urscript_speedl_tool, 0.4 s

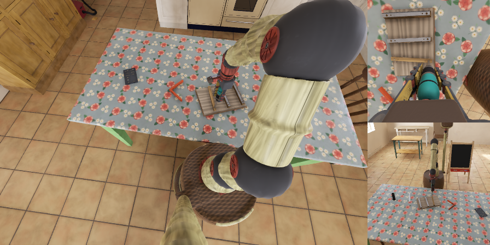R 208 706 482, 2 100 1, 23 0 -97, 34. Base. Camera 1632, 0 91 41, 100 0 0

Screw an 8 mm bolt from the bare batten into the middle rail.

speedl(in_tool([0.000, -0.001, -0.001, 0.00, 0.00, 0.00]), a=5)
rq_move(255)
set_base([0.000, 0.000, 0.000])
